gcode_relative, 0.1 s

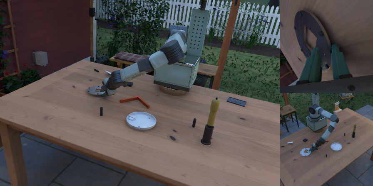R 338 -362 24, -36 -61 -70, 35 61 -71, 22. Camera 1514 309 696, -84 -31 -44, -38 92 8

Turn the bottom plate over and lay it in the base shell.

G91 G1 X1.2 Y1.8 Z-0.2 A0.0 B0.0 C0.0 S21.8
